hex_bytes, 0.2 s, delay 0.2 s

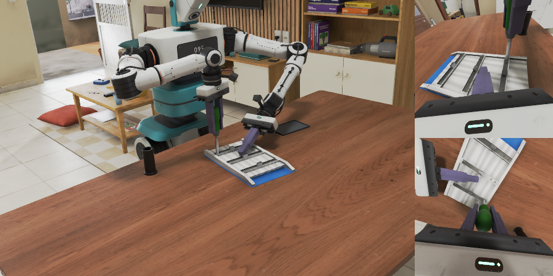R -13 598 1514, 0 100 -1, -61 0 -79, 35. L 77 693 1502, -54 46 -70, -79 1 61, 0. Base. Camera 722, -3 39 92, 100 7 0

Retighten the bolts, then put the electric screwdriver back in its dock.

8028007CB800800800FFF7FE8057FC800800800FFF800800800
